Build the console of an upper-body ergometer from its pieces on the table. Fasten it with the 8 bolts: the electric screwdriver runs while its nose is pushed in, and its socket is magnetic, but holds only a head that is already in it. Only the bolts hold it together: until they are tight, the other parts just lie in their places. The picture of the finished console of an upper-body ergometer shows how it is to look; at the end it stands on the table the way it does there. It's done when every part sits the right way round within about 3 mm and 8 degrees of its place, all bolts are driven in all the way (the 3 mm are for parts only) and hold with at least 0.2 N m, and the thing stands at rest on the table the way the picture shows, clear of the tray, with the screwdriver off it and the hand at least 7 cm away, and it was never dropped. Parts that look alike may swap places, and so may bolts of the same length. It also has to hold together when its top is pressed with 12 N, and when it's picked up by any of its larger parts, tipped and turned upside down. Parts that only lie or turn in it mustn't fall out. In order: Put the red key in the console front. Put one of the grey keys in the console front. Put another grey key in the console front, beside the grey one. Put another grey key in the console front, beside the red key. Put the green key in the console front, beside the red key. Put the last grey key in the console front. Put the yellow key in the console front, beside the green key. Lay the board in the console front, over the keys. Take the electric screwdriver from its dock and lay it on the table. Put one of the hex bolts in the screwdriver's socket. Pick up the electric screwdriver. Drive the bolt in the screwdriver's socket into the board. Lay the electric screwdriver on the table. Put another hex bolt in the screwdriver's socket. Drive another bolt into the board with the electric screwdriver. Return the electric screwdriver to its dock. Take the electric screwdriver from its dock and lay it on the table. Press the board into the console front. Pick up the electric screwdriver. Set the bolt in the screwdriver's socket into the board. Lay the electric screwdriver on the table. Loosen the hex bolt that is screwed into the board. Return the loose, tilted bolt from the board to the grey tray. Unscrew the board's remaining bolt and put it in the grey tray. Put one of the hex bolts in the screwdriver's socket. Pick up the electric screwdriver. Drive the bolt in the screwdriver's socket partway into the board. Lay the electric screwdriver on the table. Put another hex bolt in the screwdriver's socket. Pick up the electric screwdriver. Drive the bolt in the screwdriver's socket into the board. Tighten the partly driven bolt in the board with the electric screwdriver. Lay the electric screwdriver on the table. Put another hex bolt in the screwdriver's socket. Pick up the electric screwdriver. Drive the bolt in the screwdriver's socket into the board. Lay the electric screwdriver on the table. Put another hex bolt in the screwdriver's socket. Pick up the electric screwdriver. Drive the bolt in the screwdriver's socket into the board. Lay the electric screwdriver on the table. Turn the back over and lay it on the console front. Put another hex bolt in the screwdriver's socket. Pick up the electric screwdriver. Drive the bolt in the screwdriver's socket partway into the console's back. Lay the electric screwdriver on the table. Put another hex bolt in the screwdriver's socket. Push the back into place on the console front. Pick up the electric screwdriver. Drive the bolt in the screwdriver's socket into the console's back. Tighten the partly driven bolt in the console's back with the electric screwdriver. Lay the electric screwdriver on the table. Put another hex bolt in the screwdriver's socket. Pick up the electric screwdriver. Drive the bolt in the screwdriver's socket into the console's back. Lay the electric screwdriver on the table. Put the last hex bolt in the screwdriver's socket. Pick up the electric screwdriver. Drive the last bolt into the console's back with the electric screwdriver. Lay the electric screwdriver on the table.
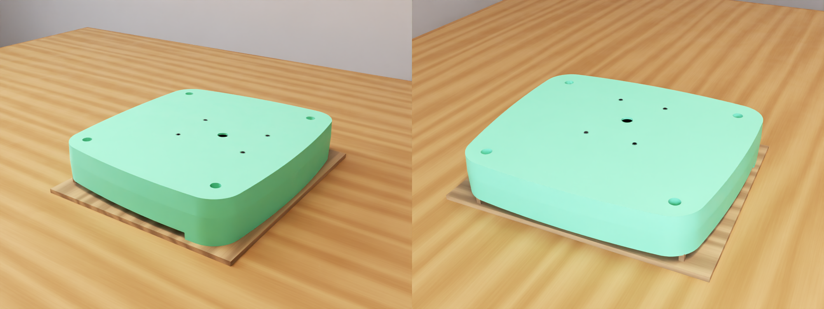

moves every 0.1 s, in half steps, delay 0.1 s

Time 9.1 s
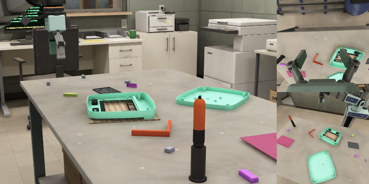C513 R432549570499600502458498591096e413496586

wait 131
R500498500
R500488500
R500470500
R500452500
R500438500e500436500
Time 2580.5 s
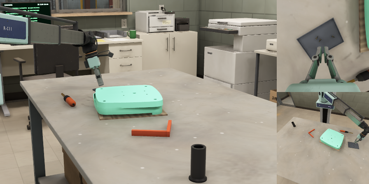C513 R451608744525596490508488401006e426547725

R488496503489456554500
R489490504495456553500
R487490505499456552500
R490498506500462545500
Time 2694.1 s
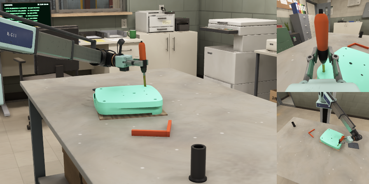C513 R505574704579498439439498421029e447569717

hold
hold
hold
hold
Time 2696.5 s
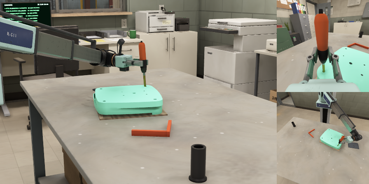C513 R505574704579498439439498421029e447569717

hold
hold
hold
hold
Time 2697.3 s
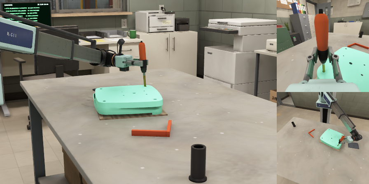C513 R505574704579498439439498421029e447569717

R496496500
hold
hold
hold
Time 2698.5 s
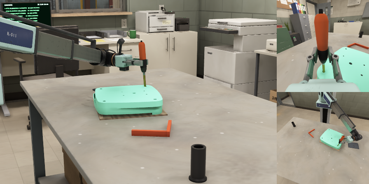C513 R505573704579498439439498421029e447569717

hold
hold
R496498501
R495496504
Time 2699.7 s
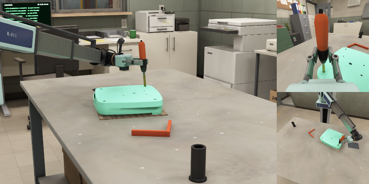C513 R505573704579497439439498421029e447568718

hold
hold
hold
hold
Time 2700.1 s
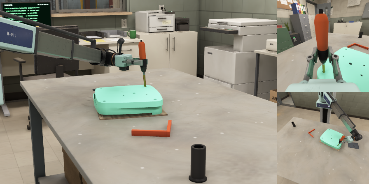C513 R505573704579497439439498421029e447568718

hold
hold
hold
R496498501
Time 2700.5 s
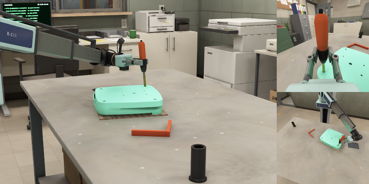C513 R505573704579497439439498421029e447568718

hold
hold
hold
hold
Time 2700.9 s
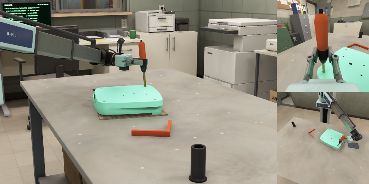C513 R505573704579498439439498421029e447568718

hold
hold
hold
hold
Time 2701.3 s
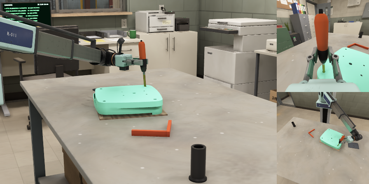C513 R505573704579498439439498421029e447568718

hold
hold
hold
hold
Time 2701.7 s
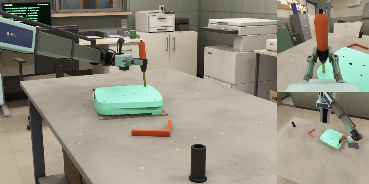C513 R505573704579498439439498421029e447568718

hold
hold
hold
hold
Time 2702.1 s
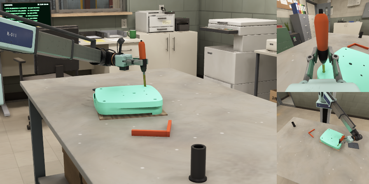C513 R505573704579498439439498421029e447568718

hold
hold
hold
hold
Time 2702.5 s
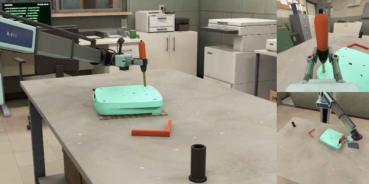C513 R505573704579498439439498421029e447568718

hold
hold
hold
hold
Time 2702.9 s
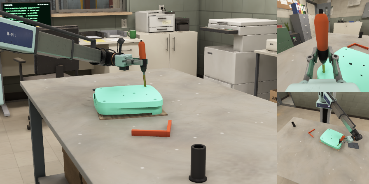C513 R505573704579498439439498421029e447568718

hold
R498500501
R499500498
R501500497
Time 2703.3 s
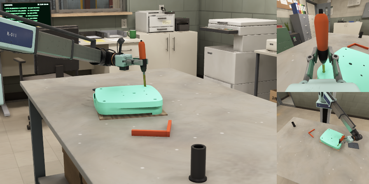C513 R505573704579498439439498421029e447568718

R501500497
hold
hold
hold
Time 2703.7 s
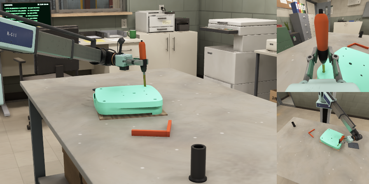C513 R505573704579499439439498421029e447568717

hold
hold
hold
hold
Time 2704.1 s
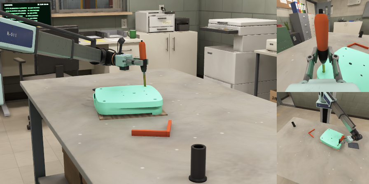C513 R505573704579499439439498421029e447568717

hold
hold
hold
hold
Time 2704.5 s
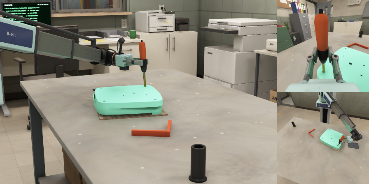C513 R505573704579499439439498421029e447568717

R500496500
R500488500
R498478501
R498472501
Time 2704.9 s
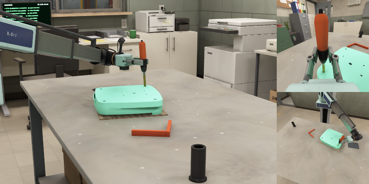C513 R505572704579499439439498421029e447567717

R498468501
R498462501
R496456501
R494454502
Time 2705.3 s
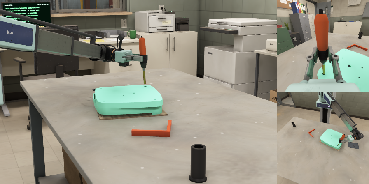C513 R505567704579499439439498421029e447563717

R496460500
hold
hold
R500496500
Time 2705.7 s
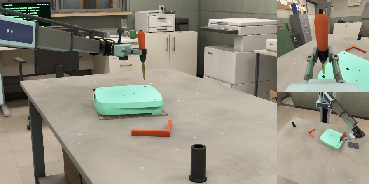C513 R504561704579499439439498421029e446557717

hold
hold
hold
hold
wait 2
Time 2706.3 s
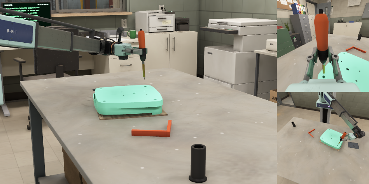C513 R504560704579499439439498421029e446556717

hold
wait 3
R491500499503502503500
R474502495512504508500
R447502491524506517500
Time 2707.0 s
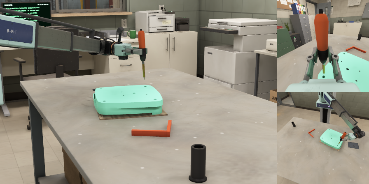C513 R504560704579500439439498421029e446556717

R419502484536510527500
R396504481544514536500
R384504479550516541500
R379504481553516542500
